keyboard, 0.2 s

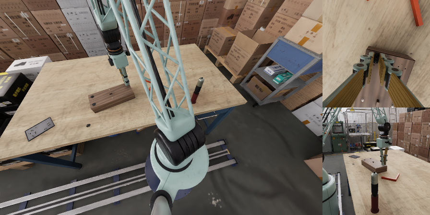R -272 576 643, 0 100 1, 56 1 -83, 13. Base. Camera 668, 0 82 57, 100 0 0

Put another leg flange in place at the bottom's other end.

> f1 e1 x6
